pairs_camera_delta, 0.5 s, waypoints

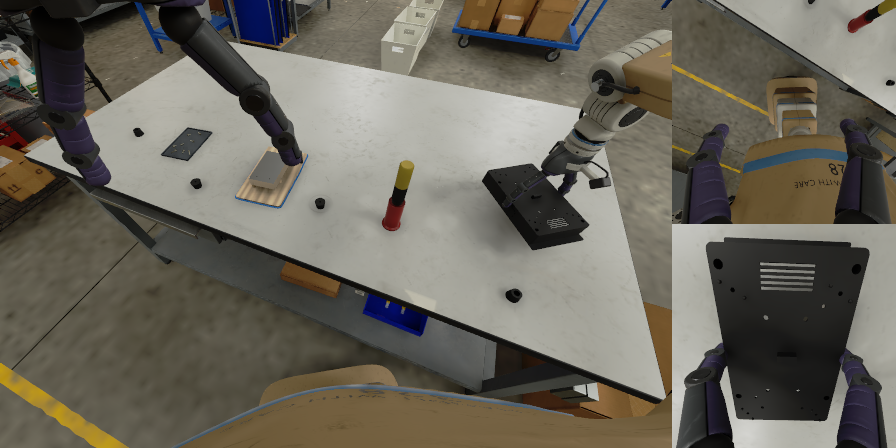R 472 -62 649, 0 59 81, -98 16 -11, 122, tips 0 -70 147, 0 69 147. L -110 -50 212, 0 59 81, 99 -12 9, 126, tips 0 75 146, 0 -74 147. Base. Head -8 54. Camera 576, 0 -59 -81

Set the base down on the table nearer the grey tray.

R: position x=-63 y=-53 z=-73 rotation rx=+0.0 ry=-18.8 rz=-25.6 grip=-15 thumb thumb_x=+0 thumb_y=+38 thumb_z=+4 index index_x=+0 index_y=-63 index_z=-3 | L: position x=+0 y=+0 z=+0 rotation rx=+0.1 ry=+0.1 rz=+0.0 | base forward=+0 left=+0 turn_left=+0.0
